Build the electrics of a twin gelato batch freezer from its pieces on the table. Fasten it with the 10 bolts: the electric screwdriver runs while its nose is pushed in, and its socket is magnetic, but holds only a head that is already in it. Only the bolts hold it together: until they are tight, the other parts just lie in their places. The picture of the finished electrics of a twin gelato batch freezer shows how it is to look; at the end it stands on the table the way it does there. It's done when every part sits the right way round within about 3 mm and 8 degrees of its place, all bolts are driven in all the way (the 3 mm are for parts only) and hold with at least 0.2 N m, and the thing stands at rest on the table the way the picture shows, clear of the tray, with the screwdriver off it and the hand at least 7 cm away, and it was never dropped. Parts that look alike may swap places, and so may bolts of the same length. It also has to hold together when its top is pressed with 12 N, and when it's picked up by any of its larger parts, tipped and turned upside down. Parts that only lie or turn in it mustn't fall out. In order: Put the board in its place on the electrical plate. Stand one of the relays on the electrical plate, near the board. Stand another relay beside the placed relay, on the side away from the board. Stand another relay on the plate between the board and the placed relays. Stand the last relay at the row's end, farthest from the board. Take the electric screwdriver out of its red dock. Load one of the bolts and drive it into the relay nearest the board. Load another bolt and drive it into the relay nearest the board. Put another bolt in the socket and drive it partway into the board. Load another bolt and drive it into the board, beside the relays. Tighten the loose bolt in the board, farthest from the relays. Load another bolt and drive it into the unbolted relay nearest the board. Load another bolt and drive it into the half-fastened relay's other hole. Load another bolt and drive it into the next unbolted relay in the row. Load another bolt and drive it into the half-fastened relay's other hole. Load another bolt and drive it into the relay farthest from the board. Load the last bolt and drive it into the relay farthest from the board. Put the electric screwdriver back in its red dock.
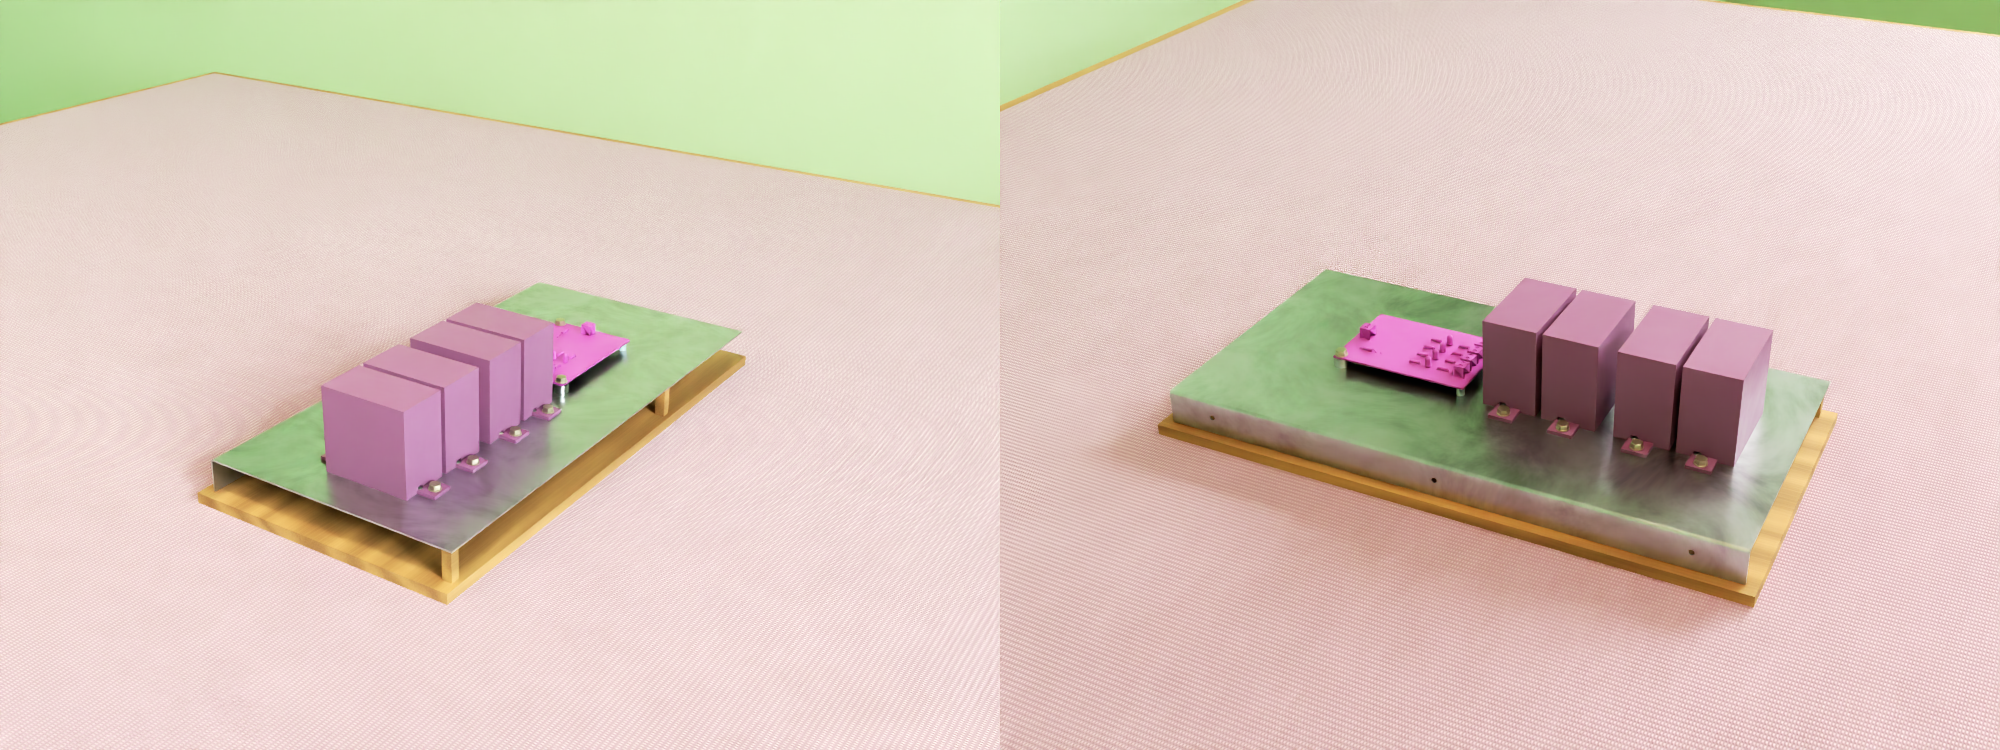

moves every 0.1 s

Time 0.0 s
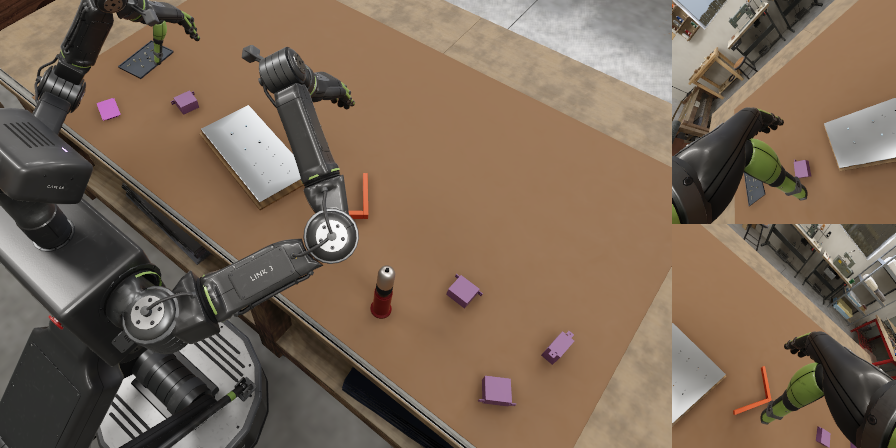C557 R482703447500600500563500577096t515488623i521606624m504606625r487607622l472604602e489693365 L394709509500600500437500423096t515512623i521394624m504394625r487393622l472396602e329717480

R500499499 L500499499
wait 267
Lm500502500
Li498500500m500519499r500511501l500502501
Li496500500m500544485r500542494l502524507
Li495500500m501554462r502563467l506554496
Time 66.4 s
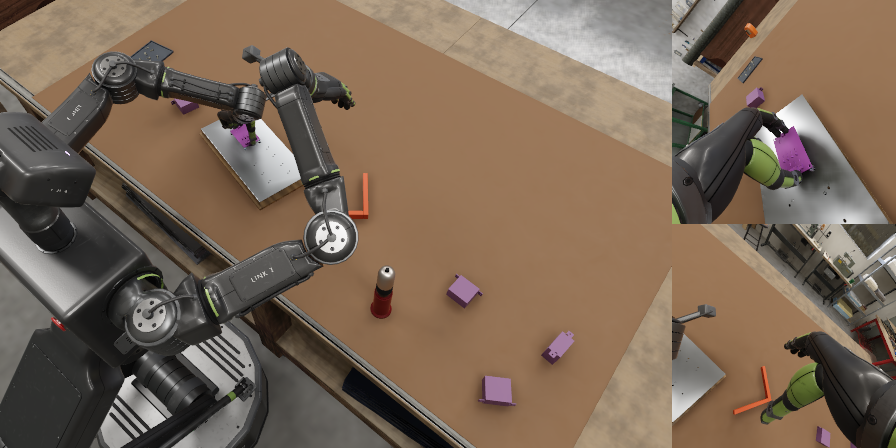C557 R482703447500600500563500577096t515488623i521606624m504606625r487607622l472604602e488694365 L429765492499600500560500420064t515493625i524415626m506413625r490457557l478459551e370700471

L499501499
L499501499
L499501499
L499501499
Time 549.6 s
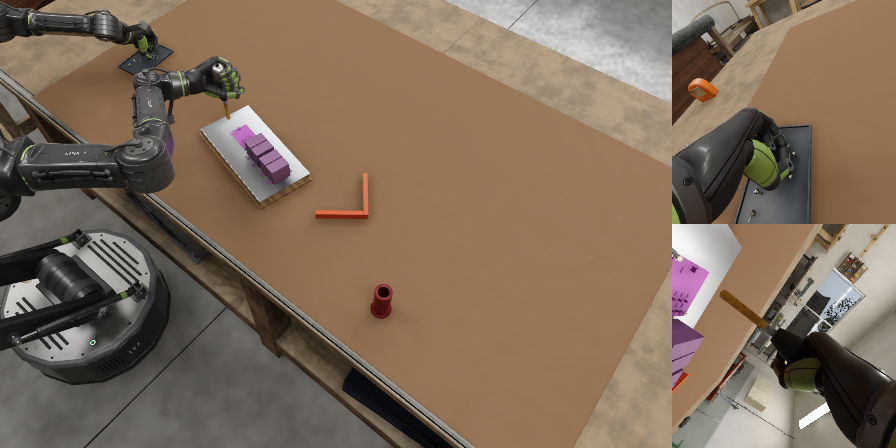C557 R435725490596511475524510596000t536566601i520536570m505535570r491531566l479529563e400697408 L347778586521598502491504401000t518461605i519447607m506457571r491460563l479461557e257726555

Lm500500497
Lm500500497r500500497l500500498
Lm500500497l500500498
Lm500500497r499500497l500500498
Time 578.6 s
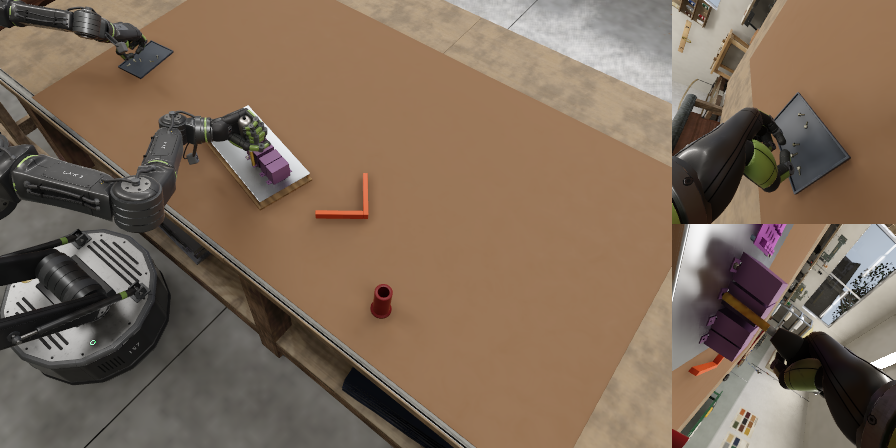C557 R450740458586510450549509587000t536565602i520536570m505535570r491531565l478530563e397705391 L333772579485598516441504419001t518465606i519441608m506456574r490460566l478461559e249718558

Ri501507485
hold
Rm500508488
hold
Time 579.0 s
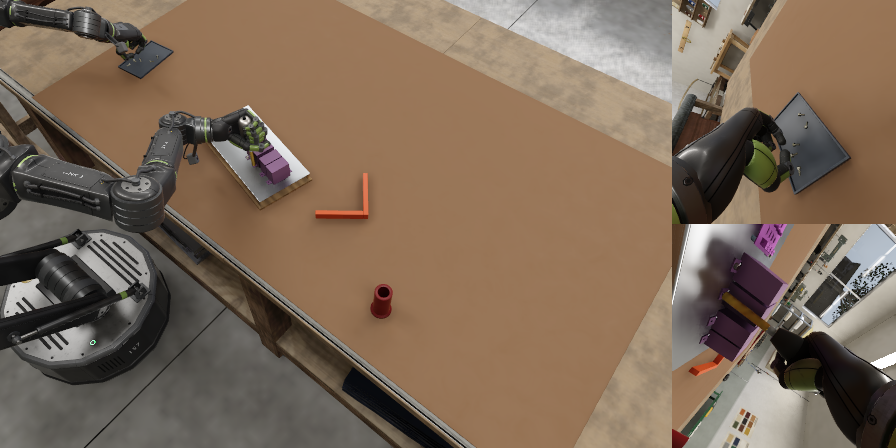C557 R450740458586510450549509587000t536565602i520536570m505535570r491531566l478530563e397705391 L333772579485598516441504419001t518465606i519441608m506456574r490460566l478461559e249718558

R499504499
hold
hold
hold
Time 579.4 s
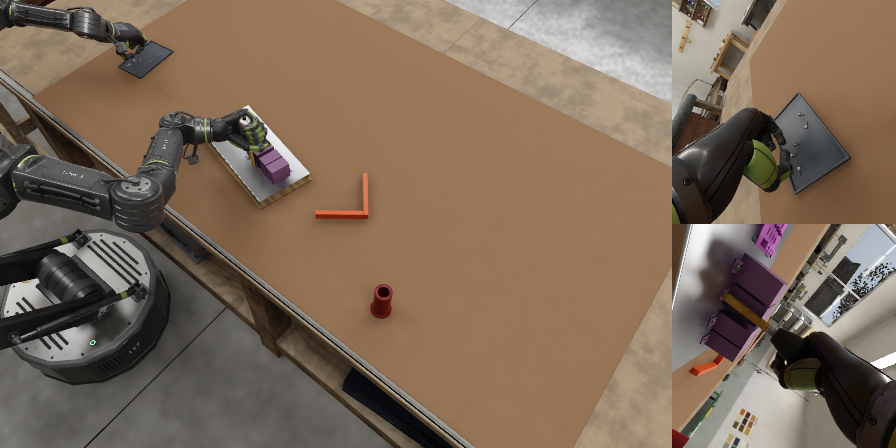C557 R450741458586510450549509587000t536565602i520536570m506535570r491531566l478530563e397706391 L333772579485598516441504419001t518465606i519441608m506456574r490460566l478461559e249718558

R498503499
hold
hold
hold
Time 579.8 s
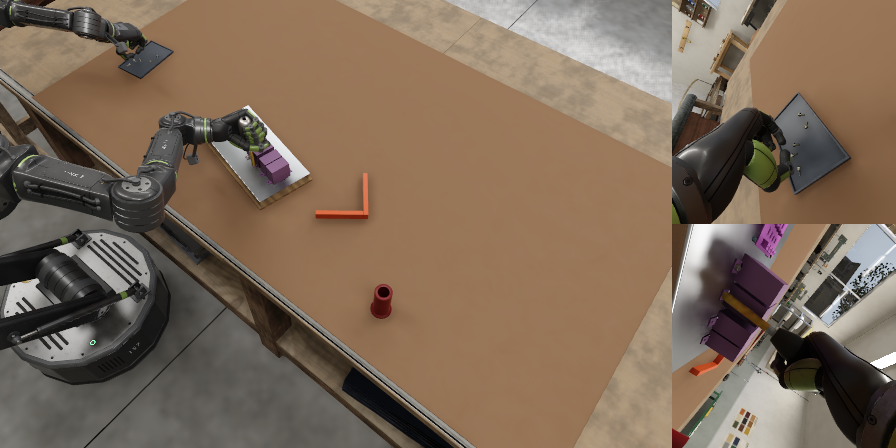C557 R450741458586509450549508587000t536565602i520536570m506535570r491531566l479530563e397706391 L333772579485598516441504419001t518465606i519441608m506456574r490460566l478461559e249718558

hold
Rr499510487
hold
hold
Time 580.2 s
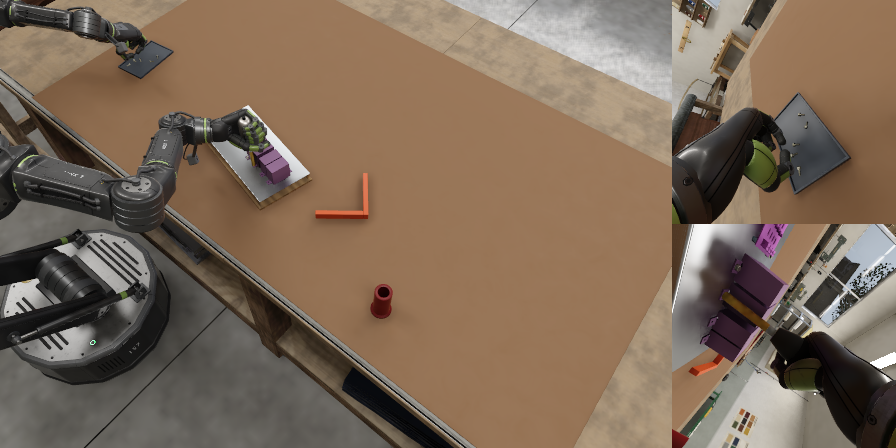C557 R450741458586509450549508587000t536565602i520536570m506535570r491531566l479530563e397706391 L333772579485598516441504419001t518465606i519441608m506456574r490460566l478461559e249718558

hold
hold
Rm500509489
Ri502507486l501510487
hold
hold
Rt497505497
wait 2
R499502499
R499500500
R498497500m499508489
R497493499
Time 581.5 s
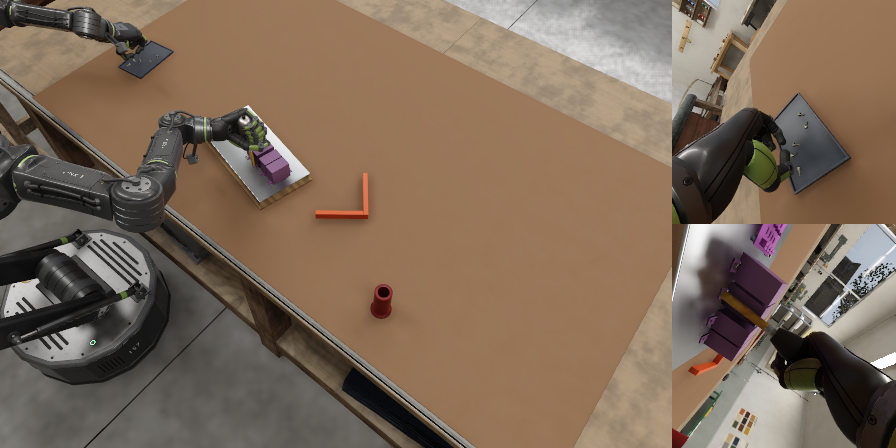C557 R450740458586509450549509587000t536565602i520536570m506535570r491531566l479530563e397705391 L333772579485598516441504419001t518465606i519441608m506456574r490460566l478461559e249718558

R498486499
R498477499
R497471498i501507485
R497472497r498510487
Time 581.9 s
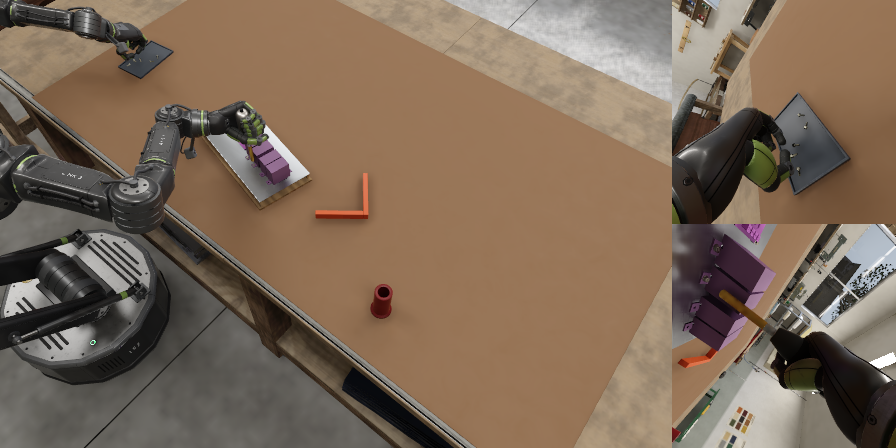C557 R450734458586508450549509587000t536565602i520536570m505535570r491531566l479530562e397704389 L334772579485598516441504419001t518465606i519441608m506456574r490460566l478461559e249718558

R498478498
R498486499
R498493500
R498496500
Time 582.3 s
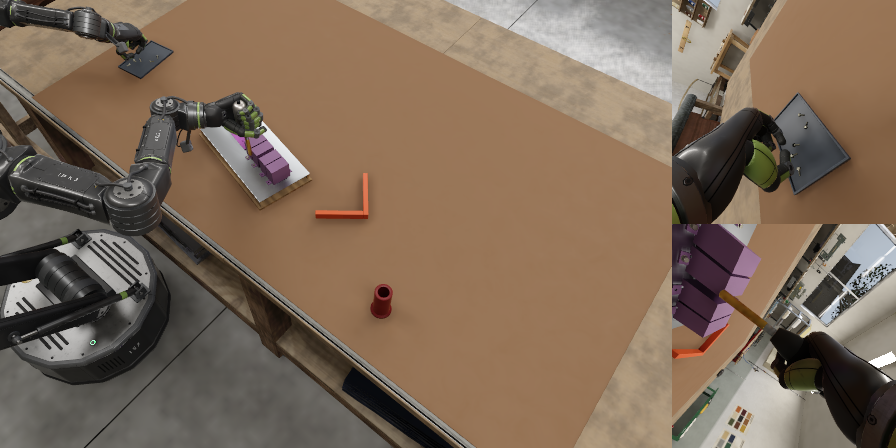C557 R449727457586508450549509586000t536565602i520536570m505535570r491531566l479530562e396702387 L334772579485598516441504419001t518465606i519441608m506456574r490460566l478461559e249718558

hold
hold
hold
hold
hold
Rt498505498
hold
Rl501511488
Rr499510487
hold
Rt498505496m500508488
hold
hold
hold
hold
hold
hold
Rl500510488
hold
hold
Rm500509489
Rt498504498
hold
hold
hold
hold
Rr499510486
hold
Rl501511488
hold
hold
hold
hold
Rm499508489
Rr498510487
hold
hold
Rl501510487
hold
Rr499510487
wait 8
L499500500
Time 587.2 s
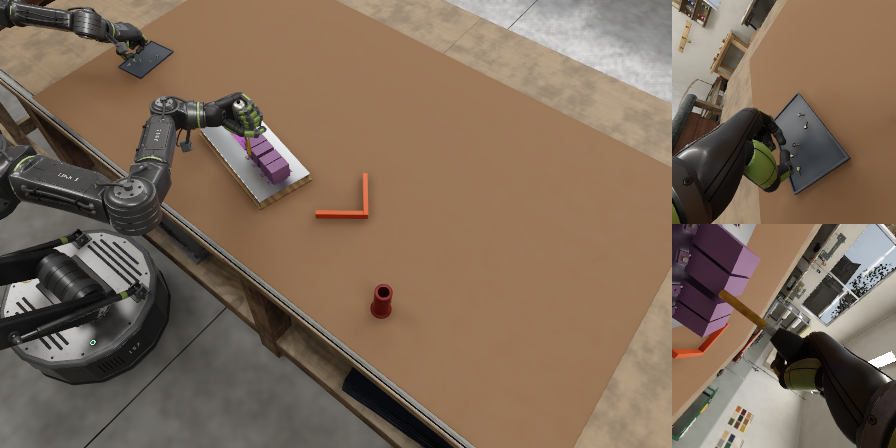C557 R449727457586508450549509586000t536565602i520536570m505535570r491531565l478530562e396702387 L334772579485598516441504419001t518465606i519441608m506456574r490460566l478461559e249718558

L500500499
L501501499
L502502499500499499500
L502502499
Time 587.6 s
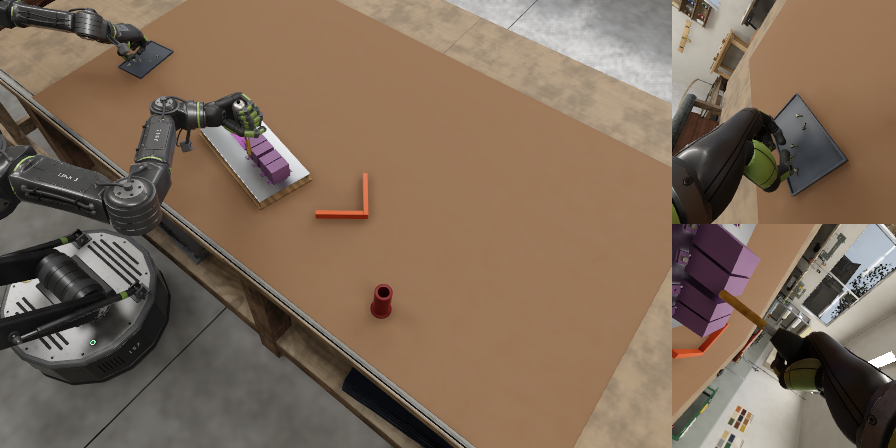C557 R449727457586508450549509586000t536565602i520536570m505535570r491531565l478530562e396702387 L334773578485598515441504419001t518465606i519441608m506456574r490460566l478461559e250719558

Rm500509489 L502502499
Rl501511488 L503502499
L503503498
L502502498500499500500
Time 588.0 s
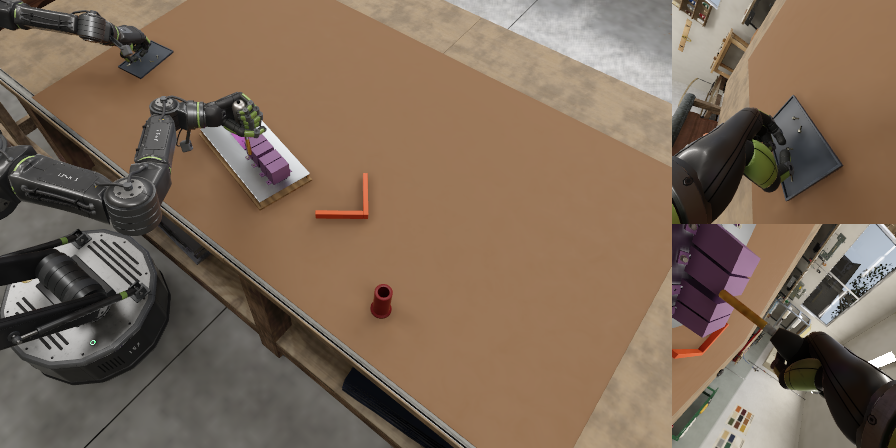C557 R449727457586508450549509586000t536565602i520536570m506535570r491531565l478530563e396702387 L336774578486598515442504419001t518465606i519441608m506456574r490460566l478461559e252720557

L501502499
L501502500
L500502500
L499502499
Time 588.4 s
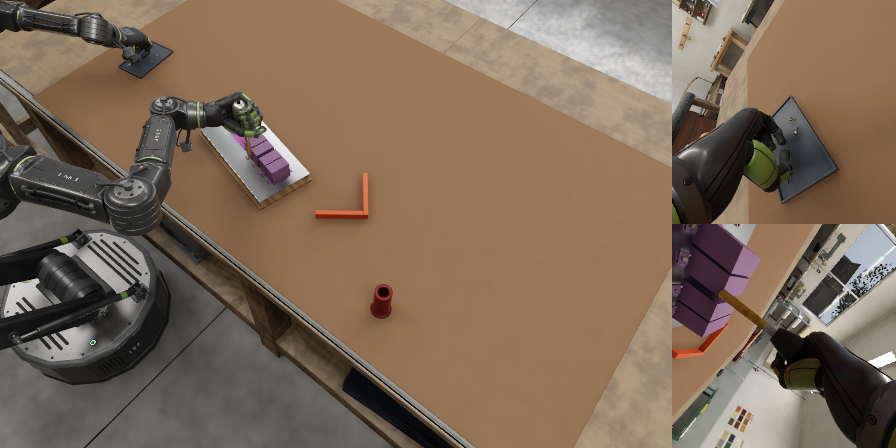C557 R449727457586508450549509586000t536565602i520536570m506535570r491531565l478530563e396702387 L337776578485598515443504418001t518465606i519441608m506456574r490460566l478461559e253721557

L499503499
L499503500
L499502500
Rr499510488 L499502500
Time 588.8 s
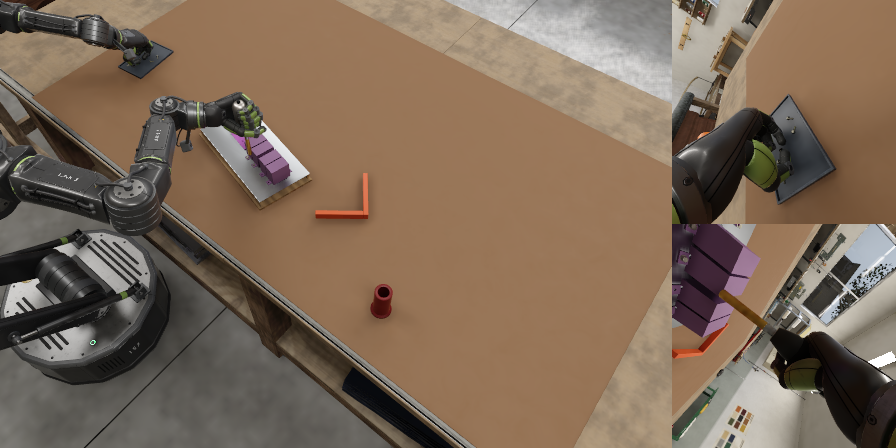C557 R449727457586508450549509586000t536565602i520536570m506535570r491531565l478530563e396702387 L337777578485598515443504418001t518465606i519442608m506456574r490460566l478461559e253721557

L499503500i499500500
L499499500
hold
Rm500508488
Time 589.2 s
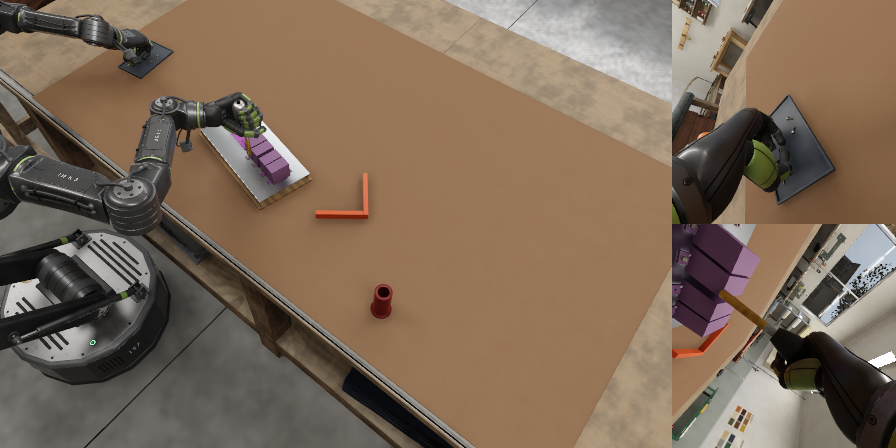C557 R449727457586508450549509586000t536565602i520536570m506535570r491531566l478530563e396702388 L337777578485598515443504418000t517464606i518442607m506456574r490460566l478461559e253722557

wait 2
Li499499501
Rr498510487
L497499500
Rl501510487 L495499501
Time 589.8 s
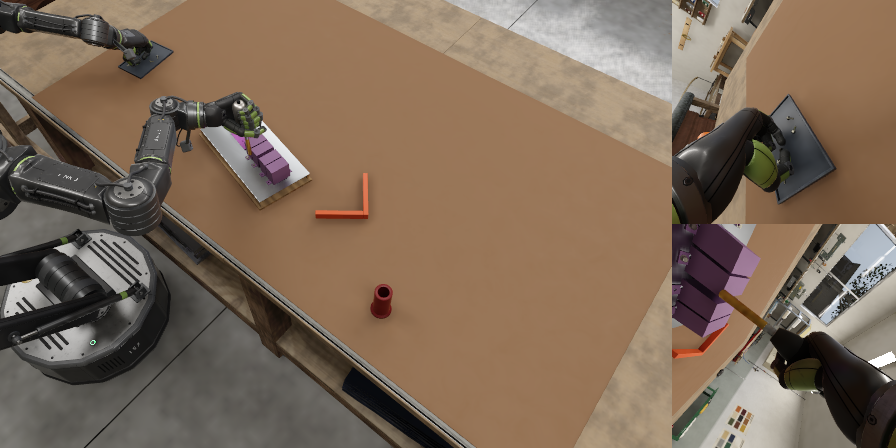C557 R449727457586508450549509586000t536565602i520536570m506535570r491531566l478530563e396702388 L337777578486598515443504418001t518465606i518441608m506456574r490460566l478461559e253721557

Rt497505498 L495499500
L496500499
L497501499
L497503499
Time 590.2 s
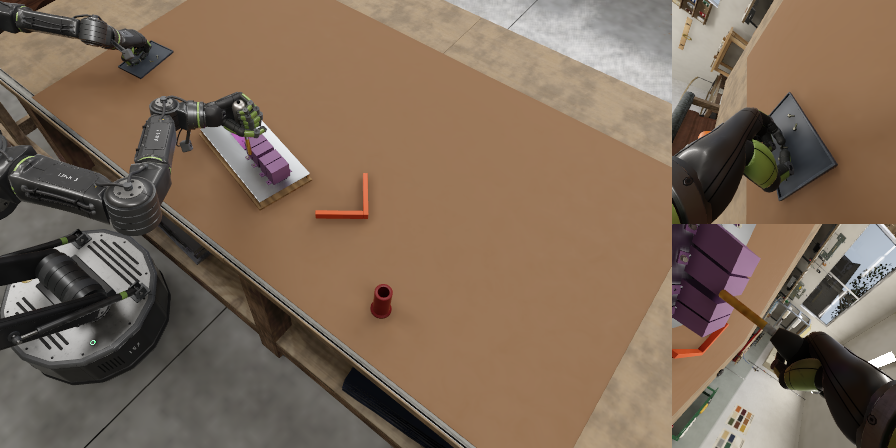C557 R449727457586508450549509586000t536565602i520536570m506535570r491531566l478530563e396702388 L336777578486598515443505418001t518465606i518441608m506456574r490460566l478461559e252722557

Rm499509489
hold
Rr499510487 L498503499t500497501i500503501
Lt500496500i501505500
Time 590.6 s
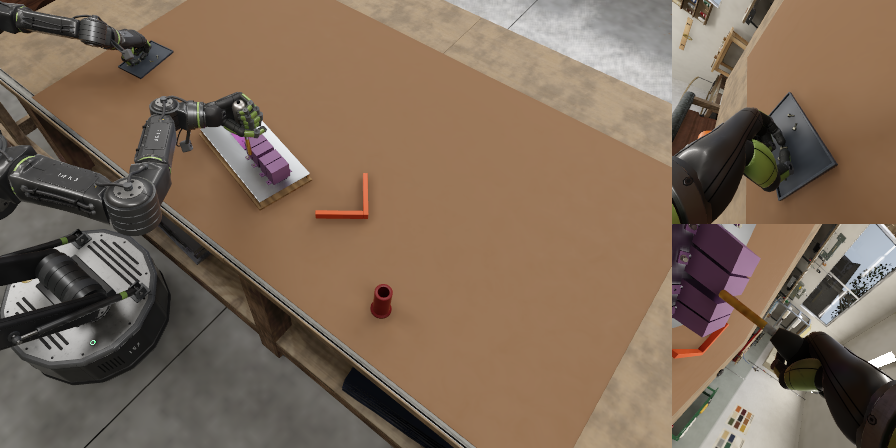C557 R449727457586508450549509586000t536565603i520536570m505535570r491531566l478530563e396702388 L336777578486598516443505418000t517463606i518443608m506456574r490460566l478461559e251722557

hold
Li500504500
Rt498505496 Lt500498501i500504501
Lt500498501
